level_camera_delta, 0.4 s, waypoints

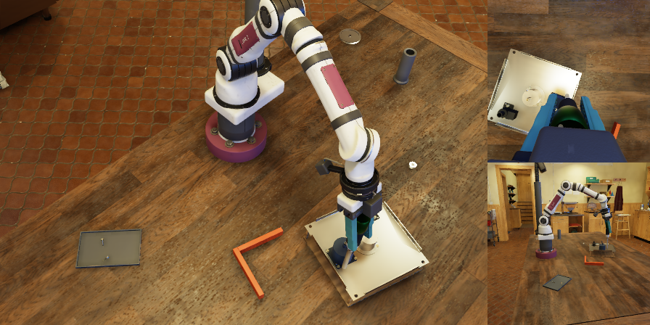R 248 912 511, 17 97 -20, -76 0 -65, 34. Camera 1880, 1 79 61, 100 -2 0

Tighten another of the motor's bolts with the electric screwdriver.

R498499501500500500490
